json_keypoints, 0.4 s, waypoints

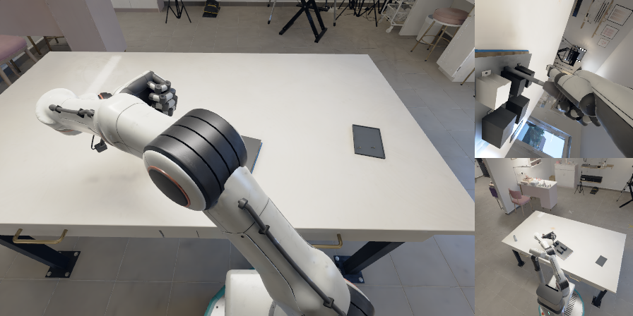R 559 303 159, 2 -95 -30, 100 3 -5, 0, tips 93 135 113, 31 45 97, 8 45 81, -16 45 73, -41 60 63. Base. Head 0 50. Camera 18 158 592, 64 0 -77, 0 -100 0
{"arm": {"points": [557.1, 417.6, 195.1, 549.1, 302.8, 159.6, 569.1, 303.5, 158.7], "thumb": [92.6, 135.3, 112.8], "index": [30.6, 45.5, 97.0], "middle": [7.5, 45.2, 80.9], "ring": [-16.5, 44.9, 73.1], "little": [-41.4, 59.5, 63.5]}, "base": [0.0, 0.0, 0.000], "head": [0.000, 0.874]}

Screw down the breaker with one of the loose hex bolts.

{"arm": {"points": [557.0, 419.5, 206.3, 548.6, 304.6, 171.3, 568.6, 305.2, 170.4], "thumb": [91.1, 135.6, 113.5], "index": [31.0, 45.4, 91.8], "middle": [7.8, 48.6, 81.4], "ring": [-16.6, 47.0, 70.3], "little": [-41.4, 59.5, 63.6]}}
